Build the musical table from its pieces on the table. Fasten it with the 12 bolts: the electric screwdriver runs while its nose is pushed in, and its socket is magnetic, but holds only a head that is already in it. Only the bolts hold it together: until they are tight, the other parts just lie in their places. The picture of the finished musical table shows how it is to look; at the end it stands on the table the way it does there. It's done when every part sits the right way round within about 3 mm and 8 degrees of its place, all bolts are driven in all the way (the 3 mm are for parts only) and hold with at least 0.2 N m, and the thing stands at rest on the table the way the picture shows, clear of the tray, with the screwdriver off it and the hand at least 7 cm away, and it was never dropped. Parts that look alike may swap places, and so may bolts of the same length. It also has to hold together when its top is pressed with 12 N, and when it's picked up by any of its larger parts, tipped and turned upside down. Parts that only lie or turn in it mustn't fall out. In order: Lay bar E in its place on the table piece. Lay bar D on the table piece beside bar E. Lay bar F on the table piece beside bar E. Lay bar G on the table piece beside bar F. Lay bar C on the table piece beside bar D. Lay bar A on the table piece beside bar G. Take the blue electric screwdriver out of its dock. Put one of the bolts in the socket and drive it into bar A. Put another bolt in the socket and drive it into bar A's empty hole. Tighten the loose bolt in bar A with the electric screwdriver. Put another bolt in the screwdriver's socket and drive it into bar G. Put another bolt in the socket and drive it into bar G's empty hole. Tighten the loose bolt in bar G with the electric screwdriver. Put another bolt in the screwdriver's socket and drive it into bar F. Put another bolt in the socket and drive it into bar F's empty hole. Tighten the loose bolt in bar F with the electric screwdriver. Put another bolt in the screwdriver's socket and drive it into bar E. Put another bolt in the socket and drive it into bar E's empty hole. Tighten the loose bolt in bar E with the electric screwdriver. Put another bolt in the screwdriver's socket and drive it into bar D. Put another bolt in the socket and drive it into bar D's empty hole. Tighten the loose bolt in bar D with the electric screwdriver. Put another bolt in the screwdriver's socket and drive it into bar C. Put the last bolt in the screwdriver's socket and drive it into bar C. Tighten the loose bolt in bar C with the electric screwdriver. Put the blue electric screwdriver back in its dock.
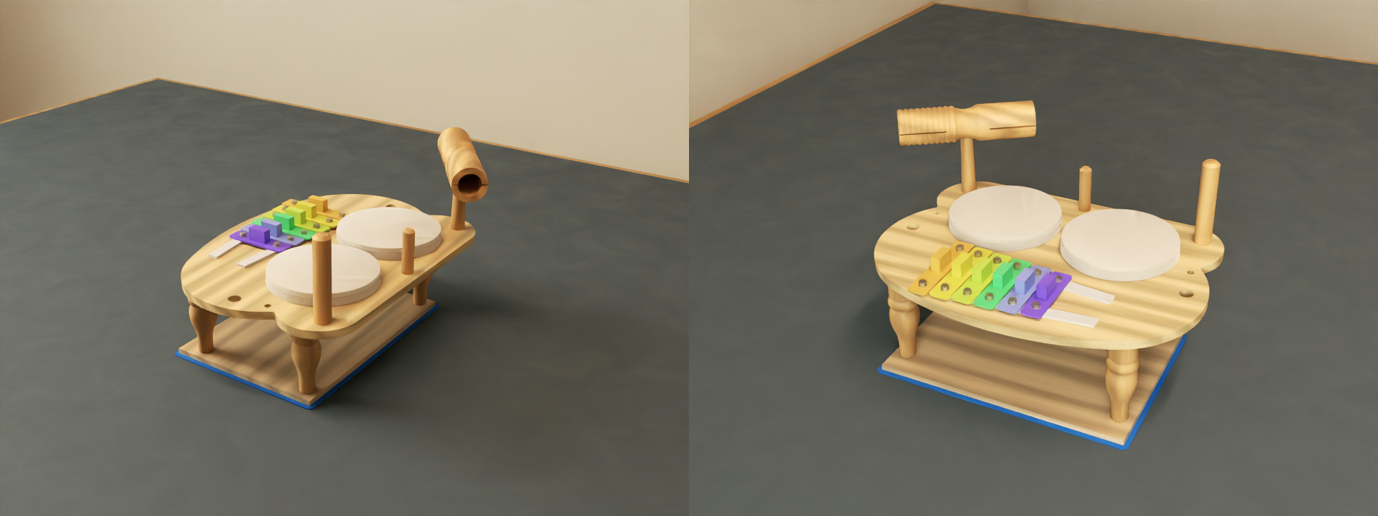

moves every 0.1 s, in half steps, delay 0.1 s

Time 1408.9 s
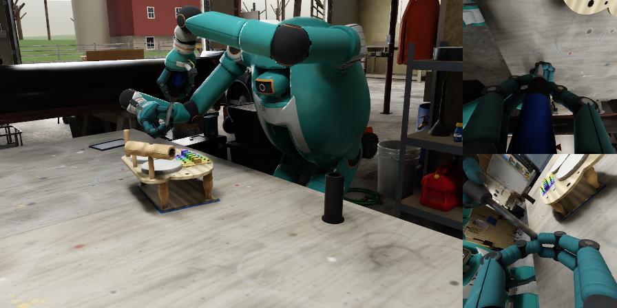C516 R449568571564530429437573474000t500495628i512505630m488504630e459572665 L457540560470587539416495446017t500517645i512482646m488486647e534507496

L505500503
L503498505
L499498506
L497498505
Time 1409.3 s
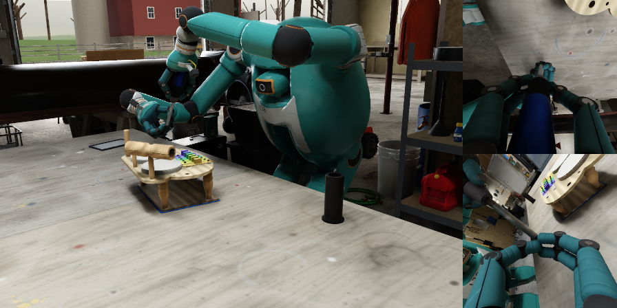C516 R449568571564530430437573474000t500495628i512505630m488504630e459572665 L457540561469587539416495446017t500518645i512482646m488486647e534507495

L495498503
L496498501500502500500
L498500498497514505500
L500500498492526510500
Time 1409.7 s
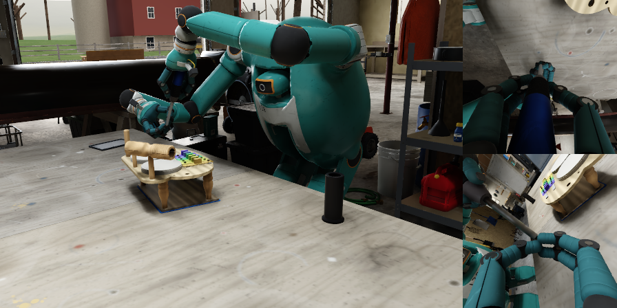C516 R449568571564530429437573474000t500495628i512505630m488504630e459572665 L456540561470587539414493449017t500517645i512482646m488486647e533506496

L502500500489532514500
L501500504489534514500
L501500504488534513500
L500498502488532513500
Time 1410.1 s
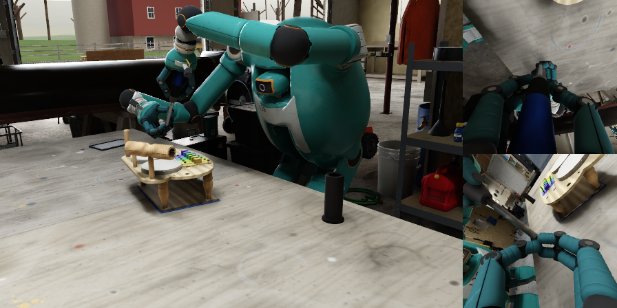C516 R449568571564530430437573474000t500495628i512505630m488504630e459572665 L457540561471588538406482470017t500517645i512482646m488486647e533507496

L500498502489532514500
L500500502489534514500
L500500502488534513500
L500500502488532513500
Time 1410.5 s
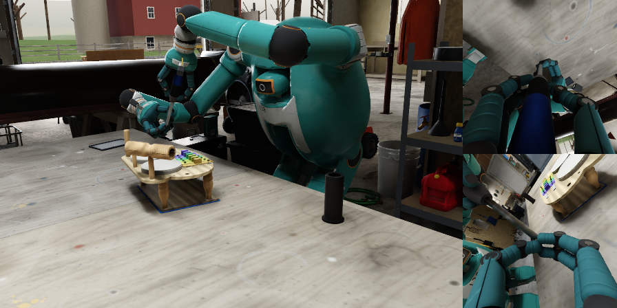C516 R449568571564530430437573474000t500495628i512504630m488504630e459572665 L457540561472588537404471497017t500517645i512482646m488486647e532507497

L500500502488532513500
L502500500488534513500
L500500500488534513500
L500500502488532513500
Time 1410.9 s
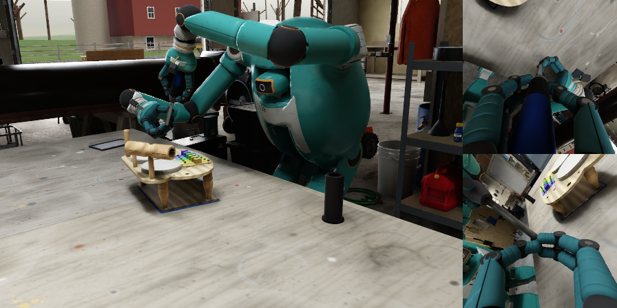C516 R449568571564530430437573474000t500495628i512504630m488504630e459572665 L457540561473589536410463523017t500518645i512482646m488486647e531507497

L500500502488532513500
L500500502488534513500
L502500500488534513500
L502500500490530512500
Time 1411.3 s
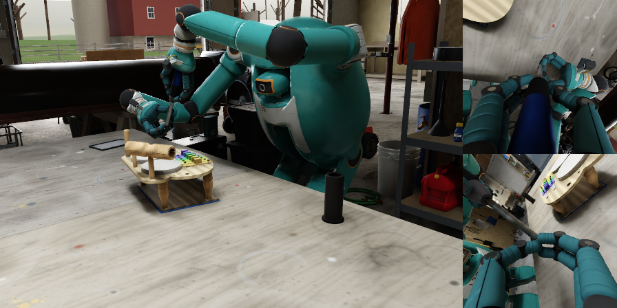C516 R449568571564530430437573474000t500495628i512504630m488504630e459572665 L457540561473590535423458548017t500517645i512482646m488486647e531507498

L500500502493520507500
L500500502
hold
hold
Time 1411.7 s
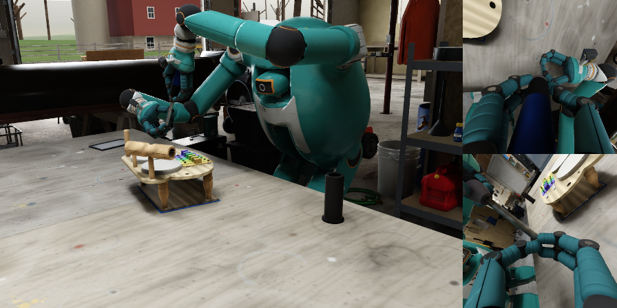C516 R449568571564530430437573474000t500495628i512504630m488504630e459572665 L457540561473590534432457559017t500517645i512482646m488486647e531507498

Le496524503
hold
hold
hold
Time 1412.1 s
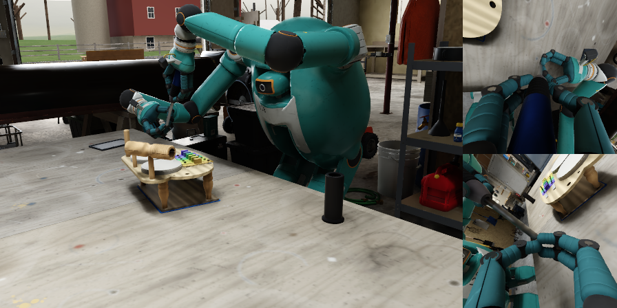C516 R449568571564530430437573474000t500495628i512504630m488504630e459572665 L457540561473590534432457559017t500517645i512482646m488486647e530510498

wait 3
L500498500
L502496500
L502492498
L503490495
